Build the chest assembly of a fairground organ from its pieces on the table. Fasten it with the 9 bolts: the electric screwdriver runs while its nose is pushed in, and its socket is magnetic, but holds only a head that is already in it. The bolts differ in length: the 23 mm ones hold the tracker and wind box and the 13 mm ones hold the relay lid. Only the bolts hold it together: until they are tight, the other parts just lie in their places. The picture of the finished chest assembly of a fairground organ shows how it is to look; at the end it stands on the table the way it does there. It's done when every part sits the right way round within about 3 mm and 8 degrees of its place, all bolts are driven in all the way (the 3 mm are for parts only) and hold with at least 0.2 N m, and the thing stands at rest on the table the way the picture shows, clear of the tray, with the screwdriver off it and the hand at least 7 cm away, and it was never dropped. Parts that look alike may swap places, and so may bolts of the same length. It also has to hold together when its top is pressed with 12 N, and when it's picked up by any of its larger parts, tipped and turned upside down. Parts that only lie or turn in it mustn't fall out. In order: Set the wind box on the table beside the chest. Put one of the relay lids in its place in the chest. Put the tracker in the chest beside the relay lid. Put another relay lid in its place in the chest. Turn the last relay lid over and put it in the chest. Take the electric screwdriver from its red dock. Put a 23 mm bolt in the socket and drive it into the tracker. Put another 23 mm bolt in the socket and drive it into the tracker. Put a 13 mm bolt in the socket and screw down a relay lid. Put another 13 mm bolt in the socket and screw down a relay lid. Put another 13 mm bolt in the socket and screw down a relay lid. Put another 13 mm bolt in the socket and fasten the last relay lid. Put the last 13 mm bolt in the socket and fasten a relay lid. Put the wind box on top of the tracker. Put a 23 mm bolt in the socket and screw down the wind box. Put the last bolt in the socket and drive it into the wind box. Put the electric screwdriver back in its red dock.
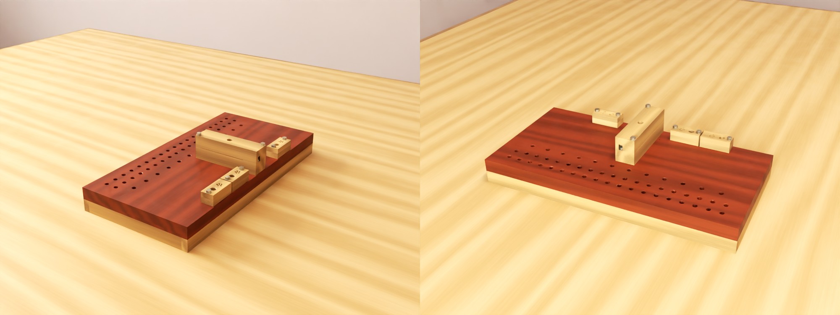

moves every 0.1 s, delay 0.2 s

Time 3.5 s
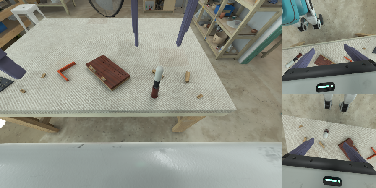C557 R512547330500600502400500499128e575508299 L416541285501600500400501495128e374489227 E500557

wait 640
B500500501
R499500500 L499500499 B500500505
R495500501500499500500 L497500497500499500500 B500500512
R490500501500498500500 L494500493500498500500 B500500520
R487500501500497500500 L492500491500497500500 B500500527
R487500501500497500500 L492500490500496500500 B500500534
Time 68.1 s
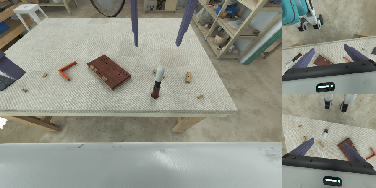C557 R511547330500600502400500498128e574508300 L415541284501600500400501495128e373490226 E500557

R487500501500497500500 L492500491500497500500 B500500541
R487500500500496500500 L492500491500497500500 B500500548
R487500500501497500500 L493500490500497500500 B500500554
R488500500501497500500 L493500490500497500500 B500500560
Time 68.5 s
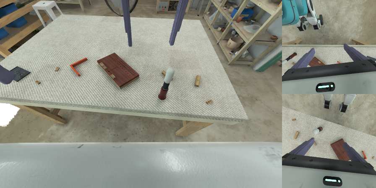C557 R506547331500600501400500493128e569507300 L412541280501600501401501490128e371495223 E500557

R489499500500497500500 L494500492499497500500 B500500565
R490500500500498500500 L495500493 B500500569
R491500500500498500500 L495500493500498501500 B500500572
R492500500500498500500 L496500493500498501500 B500500576
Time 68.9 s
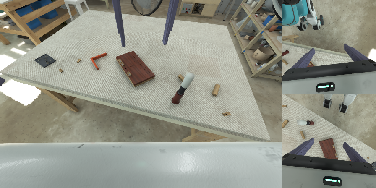C557 R501547331500600501401500488128e564507301 L409541276501600501401502485128e368500221 E500557

R493500500501498500500 L497500494500498500500 B500500579
R494500500 L497500495 B500500581
R496500500500499500500 L497500497500499500500 B500500581
R498500500 L498500497 B500500582
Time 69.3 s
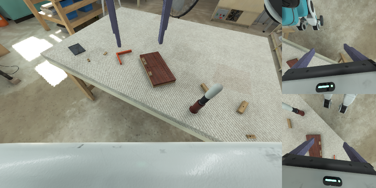C557 R497547331500600502401500486128e560507301 L407541273501600501402501482128e367504220 E500557

R499500500 B500500582
B500500581
B500500579
R502500500 L501500502 B500500577
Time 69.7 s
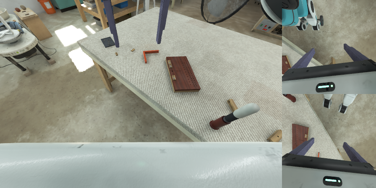C557 R496547331500600501401500485128e559506301 L406541272501600501402502482128e366506220 E500557

R503500500 L502500503 B500500574
R505500500500501501500 L502499503499501501500 B500500571
R506500500500502501500 L503499504500502501500 B500500566
R507500500500502500500 L505500506500502500500 B500500561
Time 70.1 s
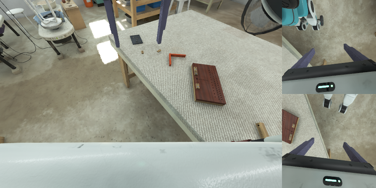C557 R497547331500600501401500485128e560506301 L407541273501600501402502482128e366505220 E500557

R508500500500502500500 L505500507500502500500 B500500556
R510500500500502500500 L505500507500502500500 B500500550
R511500500500503500500 L506500507500502500500 B500500544
R511500500500503500500 L506500508500503500500 B500500537
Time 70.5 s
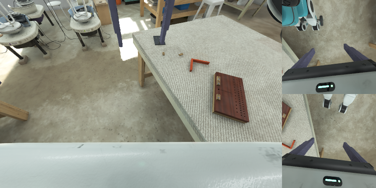C557 R499547331500600501401500487128e563507301 L408541275501600500401501485128e368501221 E500557

R512500500500503500500 L506500509500503500500 B500500530
R513500499500503500500 L507500510500503500500 B500500523
R513500499500503500500 L508500510500503500500 B500500515
R513500499500503500500 L509500510500503500500 B500500507
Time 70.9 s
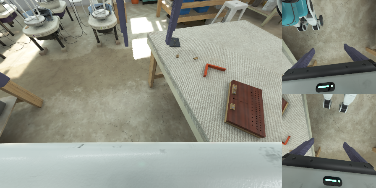C557 R504547331500600502400500492128e567507301 L411541279501600500401501489128e370496223 E500557

R514500499500503500500 L508500510500503500500 B503500502
R512500499500503500500 L507499508501503500500 B512500500
R508501500 L505500506 B524500500
L502501505500501500500 B536500500
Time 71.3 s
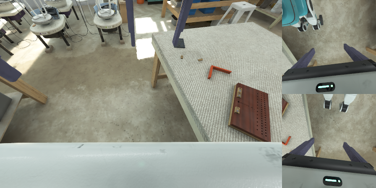C557 R510547330500600502400500496128e573508300 L414541283501600500400501493128e373491226 E500557

B546500501
B554500501
R500500501 B560500501
R501500501 L501501501 B563500500
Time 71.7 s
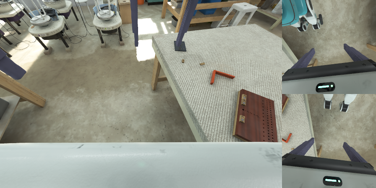C557 R512547330500600502400500498128e575508300 L415541285500600501400500495128e374489227 E500557

B564500500
L500500500 B562500501
B559500501
B553500500
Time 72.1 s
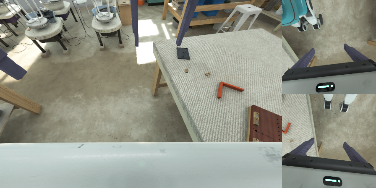C557 R512547330500600502400500498128e575508299 L416541285501600501400501495128e374489227 E500557

B545500500
B536500500
B525500501
B513500500
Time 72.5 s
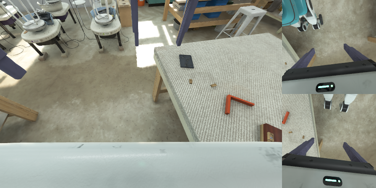C557 R512548330500600501400500498128e575508299 L416541285501600500400501495128e374489226 E500557

B503500498
R502499498500501500500 L502499500500501500500 B500500493
R506500498500502500500 L504499504500502500500 B502500486
R511501500500503500500 L506500508500502500500 B505500478
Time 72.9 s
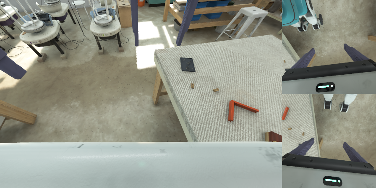C557 R512547330500600501400500498128e575508299 L416541285501600500400501495128e374489227 E500557

R513501500500503501500 L508501510500503500500 B506500470
R514500498500503500500 L509500510500503500500 B507500463
R514499497500503500500 L509499509500503500500 B509500456
R513500498500503500500 L509500509501503499500 B510500450
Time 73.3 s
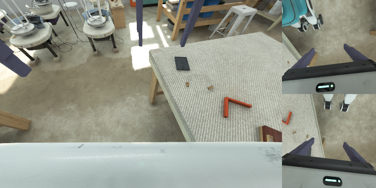C557 R516548329500600502400500502128e579509299 L418541287501600500400501499128e376486229 E500557

R512501498500503500500 L509501508500503499500 B511499444
R511500497499503500500 L508500507500503500500 B512499439
R511499498499503500500 L508499507501503500500 B512499434
R509500498500503500500 L507500507500502500500 B513499429
